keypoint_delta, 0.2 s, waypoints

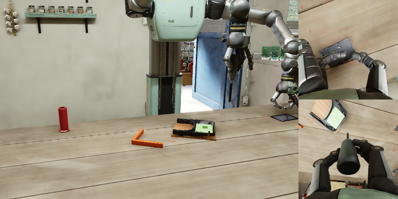R 358 149 1068, 0 100 1, 85 -1 53, 27, tips 0 -23 144, 23 18 146, 0 22 146, -23 78 145. L 693 393 1266, -11 98 -18, -99 -9 13, 9, tips 0 14 129, 23 -99 133, 0 -12 130, -23 -103 129. Base. Camera 1211, 0 26 97, 100 0 0

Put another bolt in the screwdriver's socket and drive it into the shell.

R504500493511499512489500489t500528487i500476489m500475489r500500500 L516503514518502498509499504t500500500i500496496m500499500r500500500 B500500500
